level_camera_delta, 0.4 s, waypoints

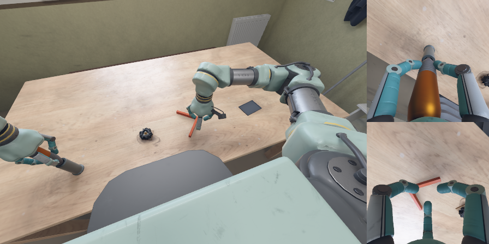R 74 488 345, -1 100 0, -94 0 -33, 40, tips 0 -28 133, 25 14 133, -24 14 133. L -467 447 158, -5 100 -2, 4 2 100, 29, tips 0 21 146, 19 -11 145, -21 -11 145. Base. Camera 1356, 0 82 57, 100 0 0

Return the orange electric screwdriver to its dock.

R500500500500500500500t500500500i500500500m500500500 L500505501500500500486t500478489i470516478m532514480 B500500500
